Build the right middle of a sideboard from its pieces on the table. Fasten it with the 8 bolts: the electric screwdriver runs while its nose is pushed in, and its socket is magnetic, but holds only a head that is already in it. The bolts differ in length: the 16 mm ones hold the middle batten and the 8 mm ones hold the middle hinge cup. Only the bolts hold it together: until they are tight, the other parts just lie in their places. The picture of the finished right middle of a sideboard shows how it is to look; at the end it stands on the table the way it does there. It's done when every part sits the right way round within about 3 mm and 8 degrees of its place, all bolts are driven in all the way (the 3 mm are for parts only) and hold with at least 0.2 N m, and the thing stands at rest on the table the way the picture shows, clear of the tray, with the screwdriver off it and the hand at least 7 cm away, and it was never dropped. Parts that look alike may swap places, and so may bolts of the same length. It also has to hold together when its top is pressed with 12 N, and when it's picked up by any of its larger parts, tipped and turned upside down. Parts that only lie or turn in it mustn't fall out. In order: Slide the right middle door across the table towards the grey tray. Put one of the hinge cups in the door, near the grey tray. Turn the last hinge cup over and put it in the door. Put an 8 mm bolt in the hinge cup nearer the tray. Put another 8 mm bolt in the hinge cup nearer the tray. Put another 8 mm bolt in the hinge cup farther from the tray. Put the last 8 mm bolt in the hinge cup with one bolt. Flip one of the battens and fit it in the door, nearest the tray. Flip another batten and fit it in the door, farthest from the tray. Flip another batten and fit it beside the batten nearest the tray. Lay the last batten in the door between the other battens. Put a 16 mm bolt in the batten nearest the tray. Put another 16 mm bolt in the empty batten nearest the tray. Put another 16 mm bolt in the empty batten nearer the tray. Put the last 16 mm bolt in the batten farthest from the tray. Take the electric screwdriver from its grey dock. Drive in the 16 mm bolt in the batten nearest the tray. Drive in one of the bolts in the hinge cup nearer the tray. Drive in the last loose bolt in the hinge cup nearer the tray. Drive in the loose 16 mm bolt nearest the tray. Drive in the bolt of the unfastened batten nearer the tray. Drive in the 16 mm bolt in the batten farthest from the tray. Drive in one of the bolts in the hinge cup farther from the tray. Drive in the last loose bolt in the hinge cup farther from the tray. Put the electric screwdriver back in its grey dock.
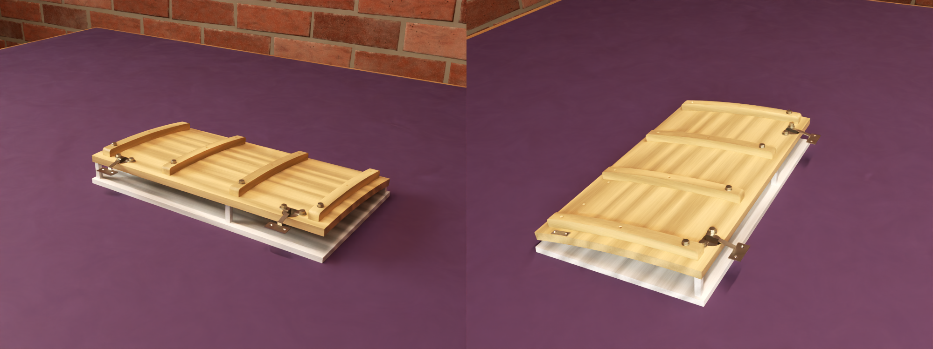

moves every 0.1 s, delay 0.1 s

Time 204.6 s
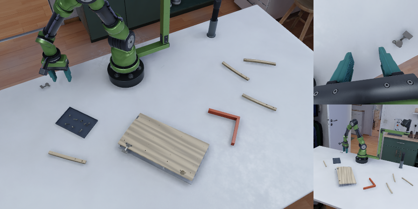C554 R392731454501600500400501502055e443616446

R495495499500504500500
R489491498500509500500
R480489496500517500500
R470489494501525500500
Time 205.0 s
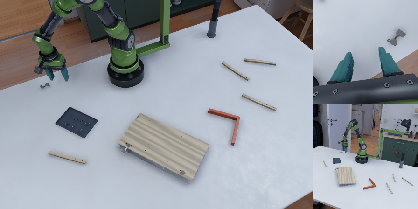C554 R386728453501600500401501517055e442617443

R462494493501532500500
R459501493500535501500
R465508494500530501500e475530468
R474511495500522500500e480530471
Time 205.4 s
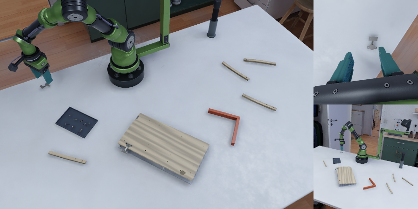C554 R370728450501600500421500561055e432628430

R484510496500514501500e487522480
R492507498500507501500
R497504499e497506495
hold
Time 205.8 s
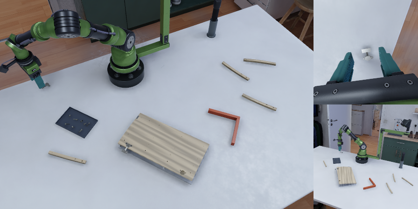C554 R365731449500600500430500571055e428635424

hold
hold
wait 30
R500503500500500500491
R501508500
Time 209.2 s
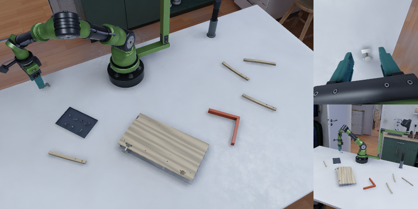C554 R365732449500600500430500571055e428635424

R501513501499500500478
R501518501
R501518500
R501512500
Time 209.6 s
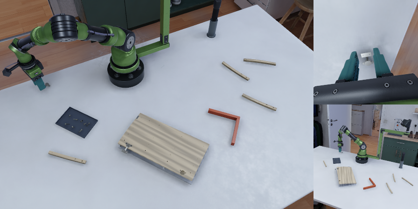C554 R366739449500600500429501571033e425638423

R500506500
hold
R500501500500500500466
hold
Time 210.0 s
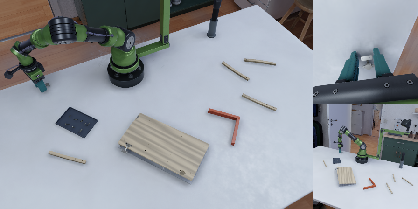C554 R366740449500600500430501571033e424639422

hold
hold
hold
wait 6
Re501503496
